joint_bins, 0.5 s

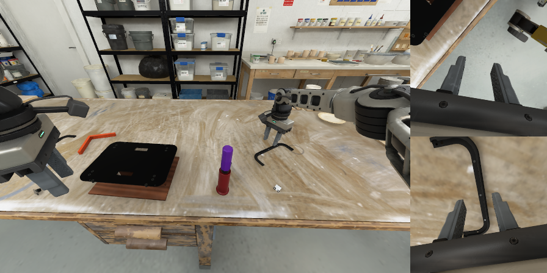R joints 96 39 -122 45 -66 74 -111, 569 -411 71, -1 1 -100, 93 36 0, 40. L joints 98 61 -78 122 -76 104 -9, 351 235 233, 0 1 -100, -95 -30 0, 39. Torso joints 347. Base. Head -11 37. Camera 125 -17 475, 78 -15 -60, -19 -98 0

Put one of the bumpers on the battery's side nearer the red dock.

114 118 132 100 134 127 121 93 128 128 128 128 128 128 128 91 128 128 128 128 128 128
